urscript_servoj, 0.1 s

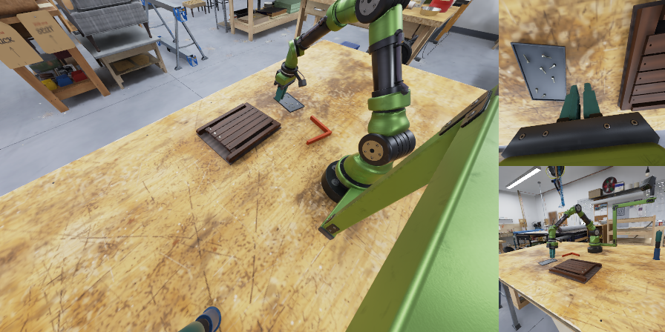R joints 21 35 -1 94 -6 49 -41, 465 -165 68, 18 1 -98, -4 100 0, 12. Camera 32 450 536, 41 -40 -82, -69 -72 0
servoj([0.3673, 0.6047, -0.0106, 1.6453, -0.1003, 0.8515, -0.7163])
rq_move(222)

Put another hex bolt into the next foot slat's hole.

servoj([0.4154, 0.6538, -0.0539, 1.5980, -0.0628, 0.8217, -0.6538])
rq_move(221)
